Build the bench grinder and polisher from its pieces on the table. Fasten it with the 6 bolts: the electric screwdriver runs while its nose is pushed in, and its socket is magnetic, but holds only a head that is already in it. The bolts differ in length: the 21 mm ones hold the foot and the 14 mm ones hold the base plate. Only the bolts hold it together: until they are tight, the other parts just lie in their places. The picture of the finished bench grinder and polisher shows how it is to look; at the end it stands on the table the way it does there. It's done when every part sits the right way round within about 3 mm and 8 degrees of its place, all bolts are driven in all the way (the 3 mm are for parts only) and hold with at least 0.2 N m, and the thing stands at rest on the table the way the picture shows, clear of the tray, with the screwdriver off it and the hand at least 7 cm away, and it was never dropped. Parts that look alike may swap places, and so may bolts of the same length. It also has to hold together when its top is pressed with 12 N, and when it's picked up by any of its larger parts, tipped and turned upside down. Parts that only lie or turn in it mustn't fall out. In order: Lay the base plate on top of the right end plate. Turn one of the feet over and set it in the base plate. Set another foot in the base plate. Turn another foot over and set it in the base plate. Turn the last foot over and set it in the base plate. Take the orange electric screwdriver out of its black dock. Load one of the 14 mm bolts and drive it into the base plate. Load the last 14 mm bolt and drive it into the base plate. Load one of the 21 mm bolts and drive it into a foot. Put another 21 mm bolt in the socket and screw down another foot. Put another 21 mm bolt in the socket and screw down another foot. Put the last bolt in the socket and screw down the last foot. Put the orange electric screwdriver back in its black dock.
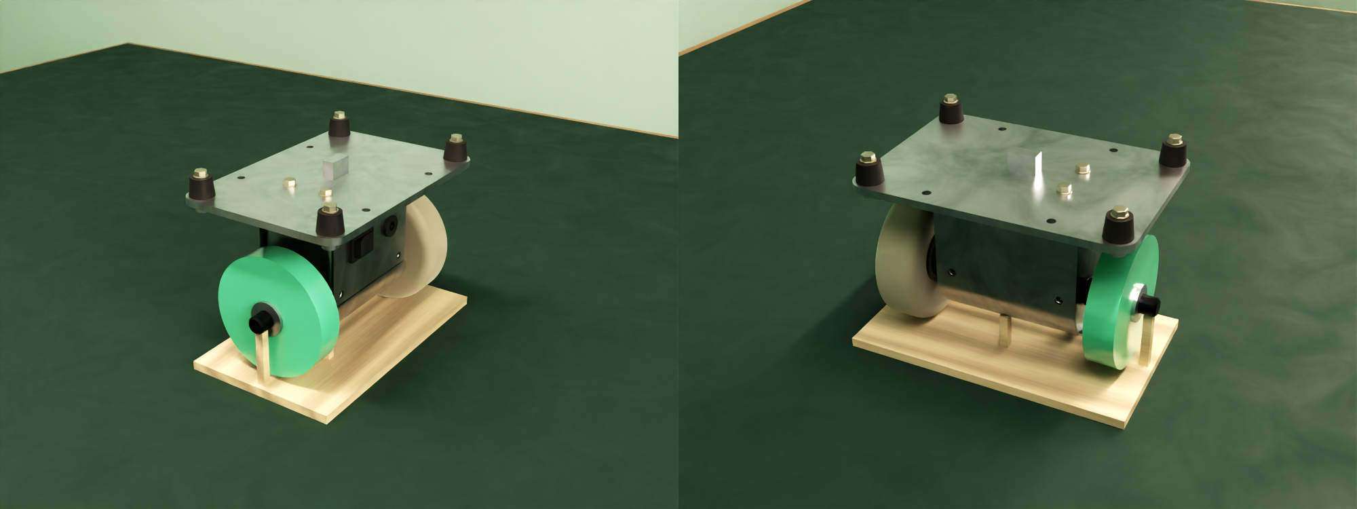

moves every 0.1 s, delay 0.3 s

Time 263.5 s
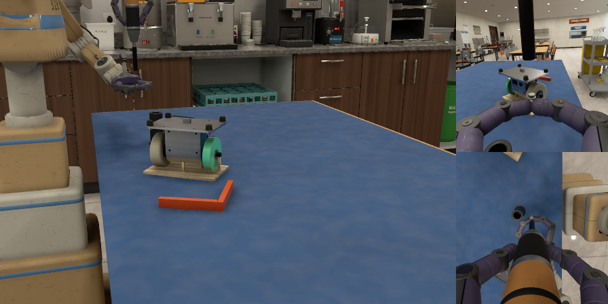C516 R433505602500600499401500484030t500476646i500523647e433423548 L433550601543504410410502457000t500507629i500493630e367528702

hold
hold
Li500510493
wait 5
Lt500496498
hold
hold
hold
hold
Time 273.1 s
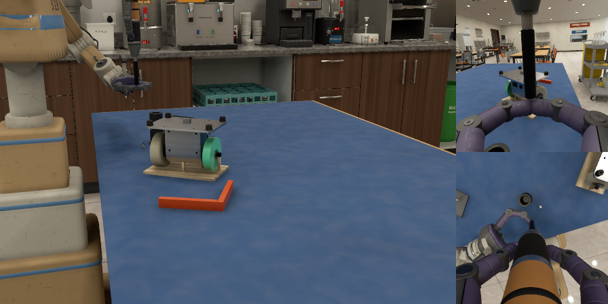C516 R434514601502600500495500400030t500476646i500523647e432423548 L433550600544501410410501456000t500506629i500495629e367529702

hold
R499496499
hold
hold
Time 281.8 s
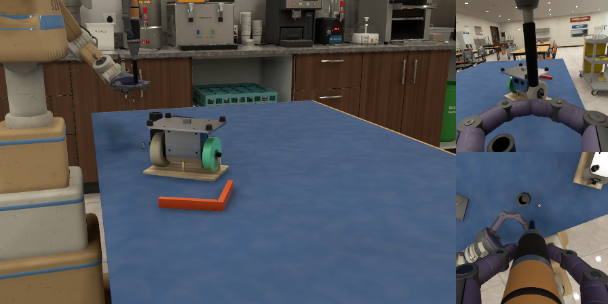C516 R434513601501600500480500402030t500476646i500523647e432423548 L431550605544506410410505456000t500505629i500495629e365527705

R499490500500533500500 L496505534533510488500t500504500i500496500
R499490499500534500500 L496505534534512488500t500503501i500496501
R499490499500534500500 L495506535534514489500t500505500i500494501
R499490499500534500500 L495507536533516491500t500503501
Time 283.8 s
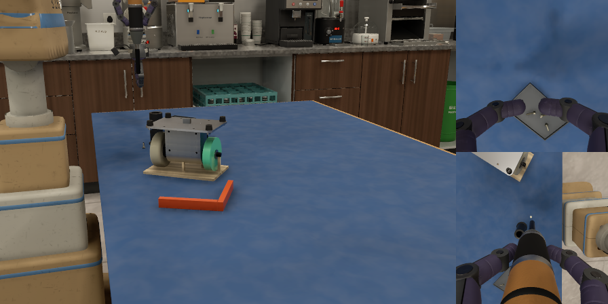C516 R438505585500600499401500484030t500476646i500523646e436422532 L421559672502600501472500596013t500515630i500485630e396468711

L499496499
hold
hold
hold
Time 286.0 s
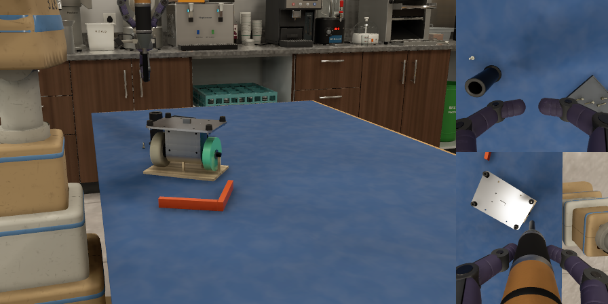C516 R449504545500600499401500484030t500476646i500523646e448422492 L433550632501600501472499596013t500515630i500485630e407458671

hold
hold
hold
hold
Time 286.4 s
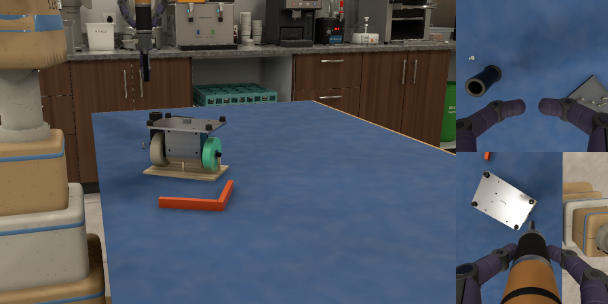C516 R450505545500600499401500484030t500476646i500523646e448422492 L433550632501600501472499596013t500515630i500485630e407458671

hold
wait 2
L499499498
L499501495500498500500
L500506487500495500500
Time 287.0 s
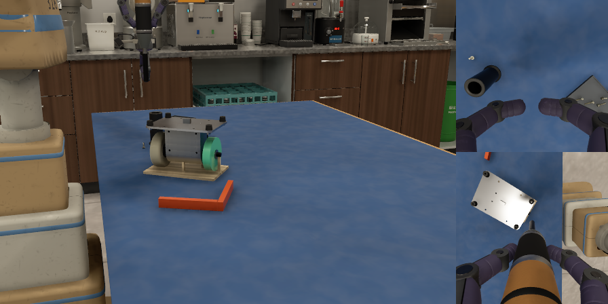C516 R450505545500600499401500484030t500476646i500523646e448422492 L433550632501600501472499596013t500515630i500485630e407458671

L501514474500490500500
L502521462500485500500
L502523455500483499500
L502523452500481499500
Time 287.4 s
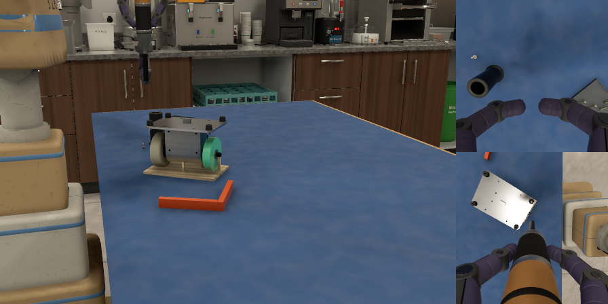C516 R450504545500600499401500484030t500476646i500523646e448422492 L433553628500600501467499594013t500515630i500485630e409459669

L503525452500480500500
L504527457500481500500
L502533462500482499500e512528464
L500535471500484499500
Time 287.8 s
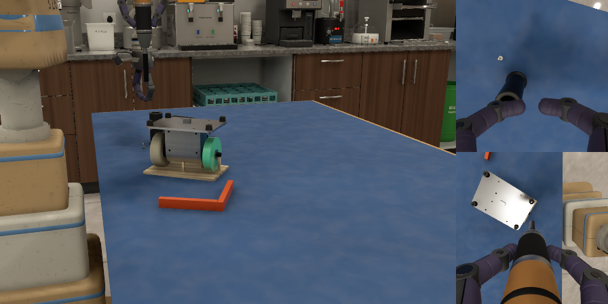C516 R450505545500600499401500484030t500476646i500523646e448422492 L435562612500600501447499585013t500515630i500485630e419468655

L498532482500488499500
L498524491499493499500
L498512497
L499504500
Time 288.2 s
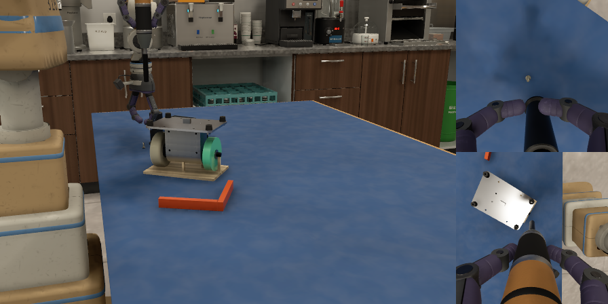C516 R450505545500600499401500484030t500476646i500523646e448423492 L436576595499600502426498568013t500515630i500485630e425480639

L499500500500500499500
hold
hold
hold
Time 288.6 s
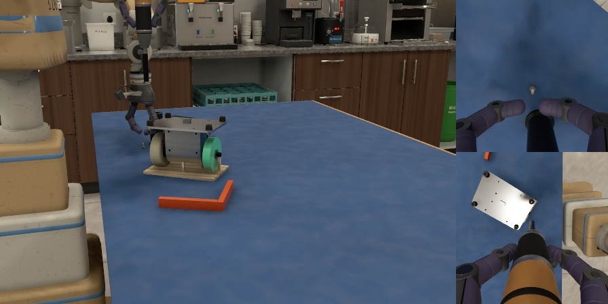C516 R450505545500600499401500484030t500476646i500523646e448423492 L436583592499600501422499563013t500515630i500485630e425486636

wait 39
L498499500
L498503500
L499507500
L499510500
L499511501
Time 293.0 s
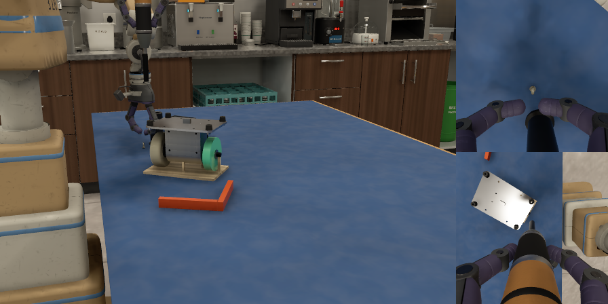C516 R450505545500600499401500484030t500476646i500523646e448423492 L436583592500600501422499563013t500515630i500485630e425486637

L499510501
L499509500
L499506500
L499502501
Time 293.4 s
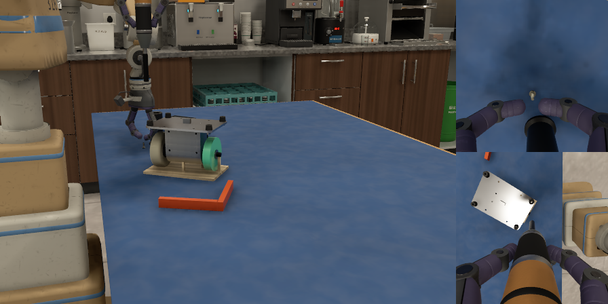C516 R450505545500600499401500484030t500476646i500523646e448423492 L436587593500600501422499563013t500515630i500485630e424489636

hold
Lt500497500i500502500
L499499500t500494500i500505500
hold
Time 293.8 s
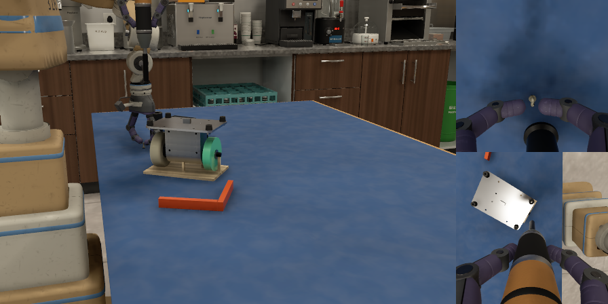C516 R450505545500600499401500484030t500476646i500523646e448423492 L436590593500600501422499563013t500515630i500485630e424491635

Lt500496500i500505500
Lt500497500i500505500
Lt500497500i500505500
Lt500501499i500501499
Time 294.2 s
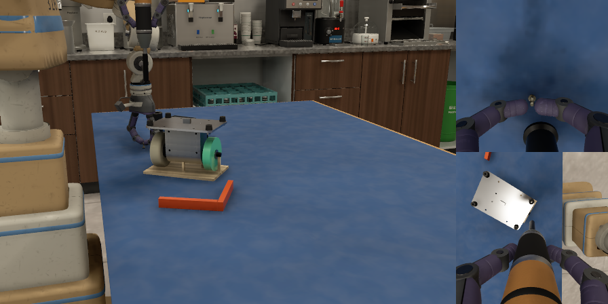C516 R450505545500600499401500484030t500476646i500523646e448423492 L436591593500600501422499563004t500510630i500489630e424491635

Lt500500499i500502498
hold
L498498500t500497499i500503499
L498497499
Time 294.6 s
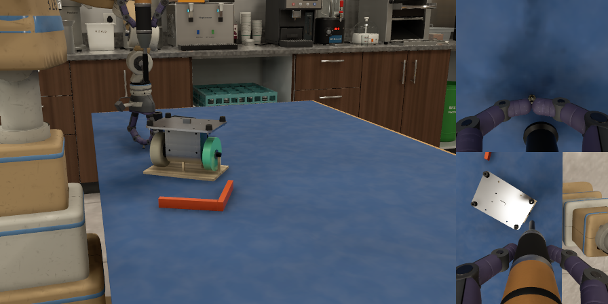C516 R450505545500600499401500484030t500476646i500523646e448423492 L436590593500600501422499563000t500509630i500492631e424491635

L497497498500503500500
L495497497500507500500
L492497496500512500500e502495496
L490498494500517500500
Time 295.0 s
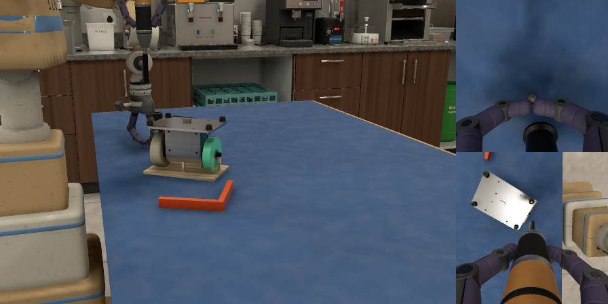C516 R450505545500600499401500484030t500476646i500523646e448423492 L436590593500600501422499563000t500508630i500493630e424491636

L488499493500520500500
L488499494500521500500
L490499495500517500500
L493500497500511500500
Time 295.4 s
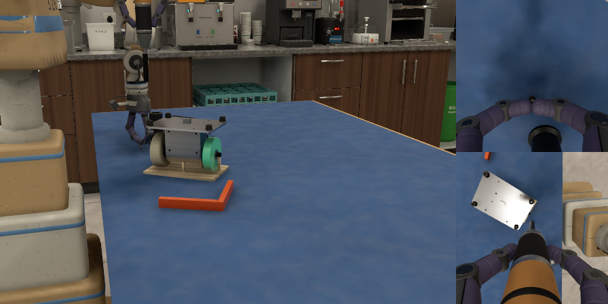C516 R450505545500600499401500484030t500476646i500523646e448423492 L433590591500600501434499575000t500508630i500493630e425489634

L495500498500506500500
L497500499
L500500501
L503501503
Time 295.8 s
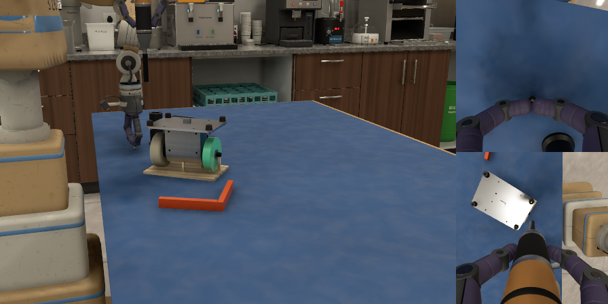C516 R450505545500600499401500484030t500476646i500523646e448423492 L429590589501600501454499589000t500508630i500493630e425489632

L504501504
L503501504
L503501503
L502502502
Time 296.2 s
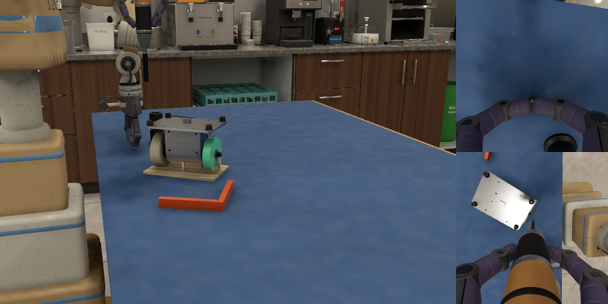C516 R450505545500600499401500484030t500476646i500523646e448423492 L429590589501600501456499590000t500508630i500493630e425489632

L502502502i500503498
L501502501i500502499
L501502501
L500502500
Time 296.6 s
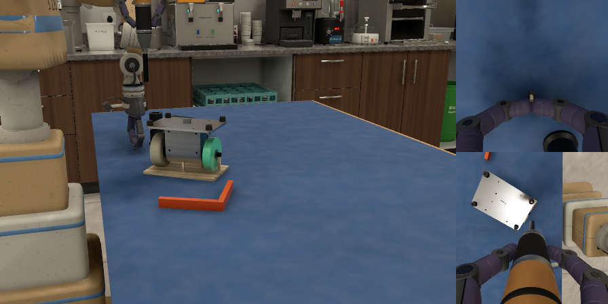C516 R450505545500600499401500484030t500476646i500523646e448423492 L431591591500600501456499590000t500507629i500494630e425490633

L498497500
Lt500499500
hold
hold
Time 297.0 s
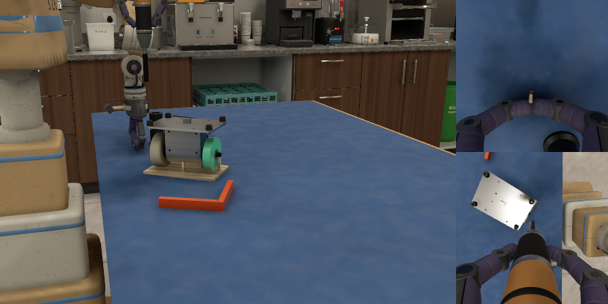C516 R450505545500600499401500484030t500476646i500523646e448423492 L432593591500600501456499590000t500507629i500495629e425490632

L499499500
Li500502500
hold
hold
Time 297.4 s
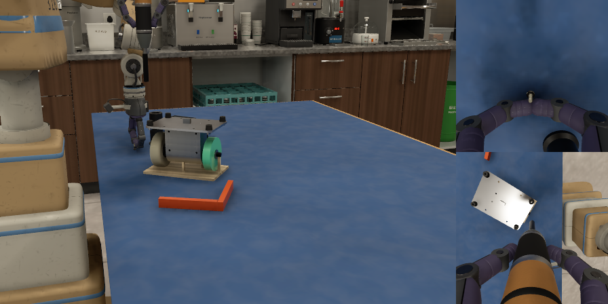C516 R450505545500600499401500484030t500476646i500523646e448423492 L432592591501600501456499590000t500506629i500495629e425490633

L499499500t500499499i500502499
hold
hold
hold
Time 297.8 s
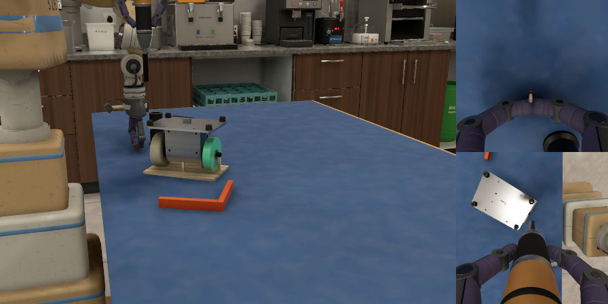C516 R450505545500600499401500484030t500476646i500523646e448423492 L432592591501600501456499590000t500506629i500495630e425490633

hold
hold
hold
hold
